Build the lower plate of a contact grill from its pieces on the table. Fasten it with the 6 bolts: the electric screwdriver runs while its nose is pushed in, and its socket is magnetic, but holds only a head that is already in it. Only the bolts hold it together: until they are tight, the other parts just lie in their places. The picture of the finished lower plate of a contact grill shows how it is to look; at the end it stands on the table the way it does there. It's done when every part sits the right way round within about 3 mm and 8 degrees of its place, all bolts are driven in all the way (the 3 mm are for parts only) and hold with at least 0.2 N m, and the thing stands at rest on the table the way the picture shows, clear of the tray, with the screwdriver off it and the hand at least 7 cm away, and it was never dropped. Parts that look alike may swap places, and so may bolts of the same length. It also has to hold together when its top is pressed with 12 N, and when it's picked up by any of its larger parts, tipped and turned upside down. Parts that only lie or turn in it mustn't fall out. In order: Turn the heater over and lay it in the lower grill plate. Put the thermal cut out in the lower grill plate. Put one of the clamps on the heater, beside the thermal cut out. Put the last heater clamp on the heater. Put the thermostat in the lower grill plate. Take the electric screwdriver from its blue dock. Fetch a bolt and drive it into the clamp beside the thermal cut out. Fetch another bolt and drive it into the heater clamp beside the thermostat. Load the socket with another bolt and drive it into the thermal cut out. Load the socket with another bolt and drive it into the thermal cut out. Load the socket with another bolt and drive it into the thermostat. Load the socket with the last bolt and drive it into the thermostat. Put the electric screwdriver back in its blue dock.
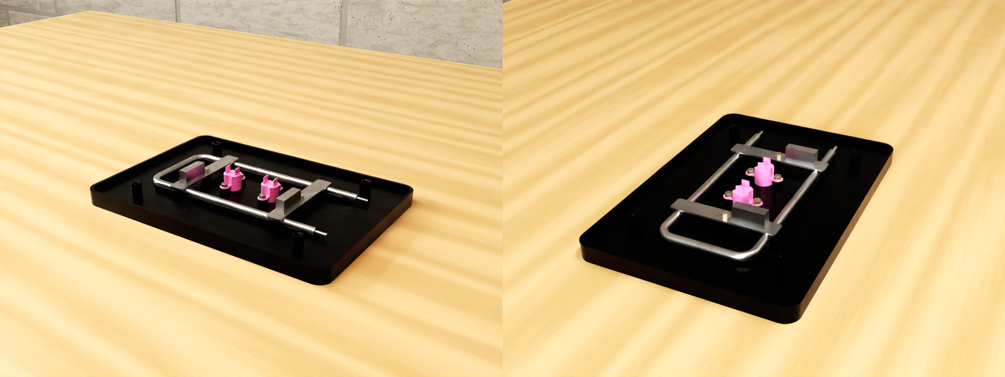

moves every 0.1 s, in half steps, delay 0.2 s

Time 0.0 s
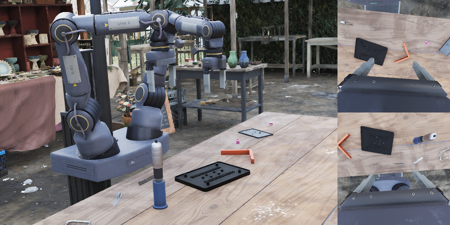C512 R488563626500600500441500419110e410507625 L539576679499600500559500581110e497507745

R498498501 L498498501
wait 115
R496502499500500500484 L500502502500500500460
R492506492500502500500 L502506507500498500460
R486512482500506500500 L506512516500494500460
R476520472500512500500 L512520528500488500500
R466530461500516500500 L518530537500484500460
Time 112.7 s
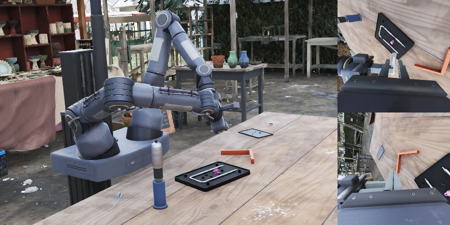C512 R546608660540556573510577436000e455557584 L536607665510577437539555574023e496508748

L500510492
L498510493
L499508494
L501504494
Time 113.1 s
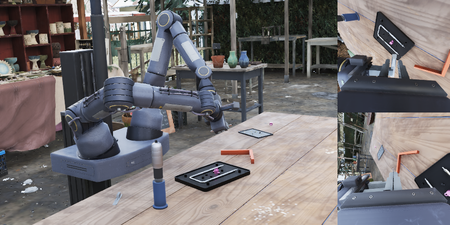C512 R546608660540556573510577436000e455557584 L536609663511578438538554575023e498508745

L501502496
L498502500
L498500500
hold
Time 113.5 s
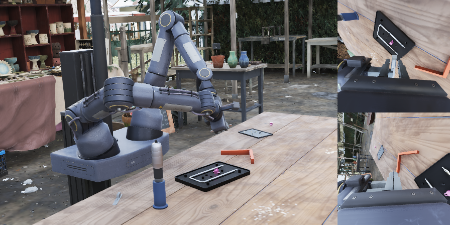C512 R546608660540556573510577436000e455557584 L537611662511578438538554575023e500508744

hold
L498498501500500500478
hold
hold
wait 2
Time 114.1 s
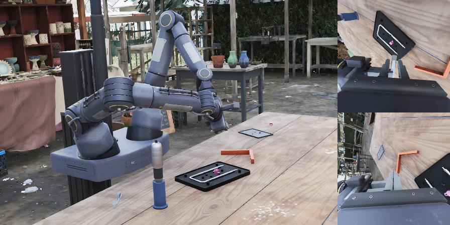C512 R546608660540556573510577436000e455557584 L537611662511578438538554575023e500508744

hold
hold
hold
hold
hold
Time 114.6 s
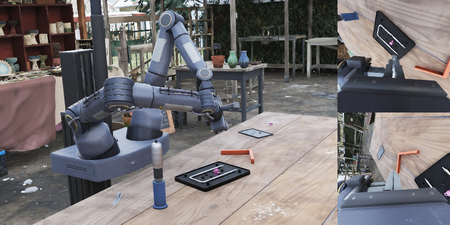C512 R546608660539556573510577436000e455557584 L537611662511578438538554575007e500508744

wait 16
R500498500500500500514
hold
hold
hold
hold
hold
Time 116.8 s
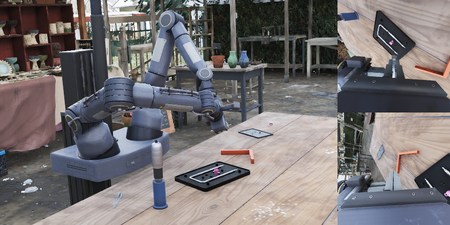C512 R547608660539556573510577436001e455557584 L537611662511578438538554575007e500508744

hold
R495496497 L498496501
R492492492 L499494506
R487488485 L496490507500498502500
R483486477498500500531 L496488507501494504500
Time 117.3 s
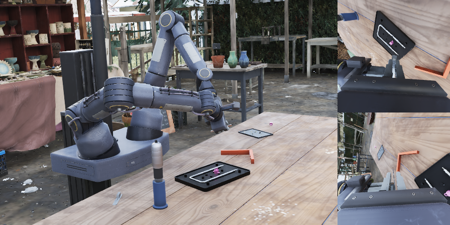C512 R547608660539556573510577436014e454557584 L537611662511578438538554575007e499508744

R469488466496500501500 L497490503503484511500
R456492461491498502500 L500496498505474520500
R441500453485498504500 L500504490507462529500
R430508448480496505500e441466490 L502514482508452535500
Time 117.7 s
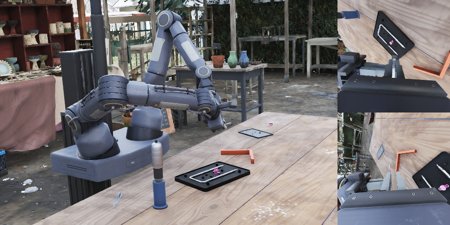C512 R541605654539558572509575435014e447553581 L536609663511579440528555578007e497507744

R421516446478496505500 L504518476509446537500
R415522444476494506500 L505522472509440539500
R410522445473494508500 L503524472511436538500e491500409
R410522445473494508500 L505524470512434536500
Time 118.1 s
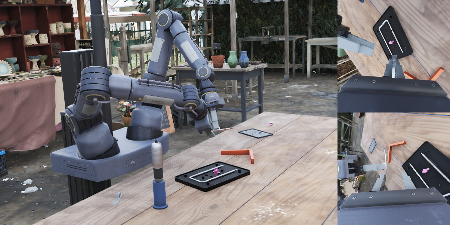C512 R526608643535569563508565425045e433545580 L538612659509586450485551585007e498506731

R412522446475494508500 L505522470510434533500
R412524446475492510500 L505522472511432531500
R413522444475492510500 L505524472511430530500
R412520446475494510500 L507522473512432526500
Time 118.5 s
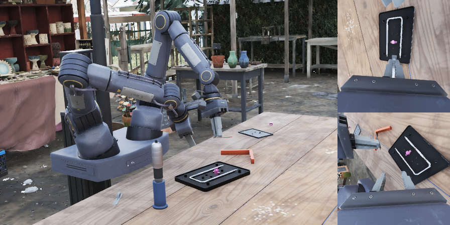C512 R509612632529580552508552415045e422537583 L539617654507592461440536572007e495507716

R412520446475494508500e443466530 L507522473513432524500
R412520446475492508500 L507522473513430522500
R411520443475492510500 L507524473514428520500
R411520443474492512500 L506524475514428518500
